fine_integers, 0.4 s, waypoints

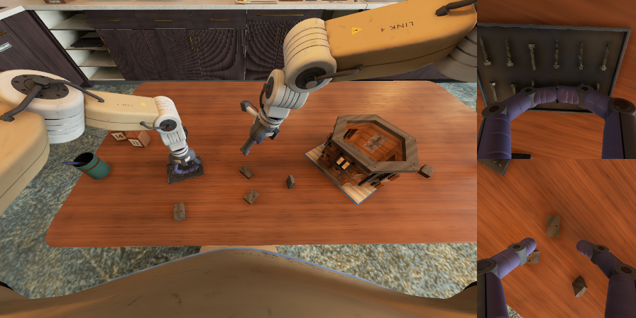R 426 -47 181, 19 19 -96, 71 -70 0, 48, tips 0 -32 146, 0 32 146. L 432 209 2, -1 3 -100, 38 -92 -4, 0, tips 0 7 129, 0 -6 130. Base. Head 0 55. Camera 95 0 586, 57 0 -82, 0 -100 0
42595,-4712,18076,-27812,-11659,-3833,4758,0,-3247,14568,0,3171,14627,43154,20929,167,-30451,-6086,80,0,0,730,12931,0,-650,12989,0,0,0,-1,9611

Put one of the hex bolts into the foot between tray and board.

42618,-4726,18207,-27819,-11659,-3829,4816,0,-3293,14564,0,3255,14629,43027,20902,2999,-30452,-6087,89,0,0,345,12724,0,75,12500,1,-1,0,15,9611
